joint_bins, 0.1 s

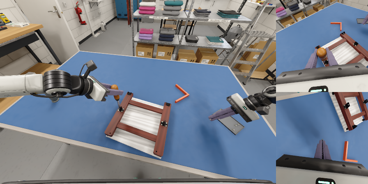R joints 67 77 -93 75 -53 68 -145, 410 -428 61, 3 53 -85, 77 53 36, 2. L joints 96 58 -108 126 -124 38 -139, 492 102 210, 52 -49 -70, -69 -72 0, 35. Torso joints 381. Base. Camera 147 -1 588, 66 0 -75, -1 -100 0

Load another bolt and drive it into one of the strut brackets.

122 124 130 124 146 131 136 0 128 128 128 128 128 128 128 0 128 128 128 128
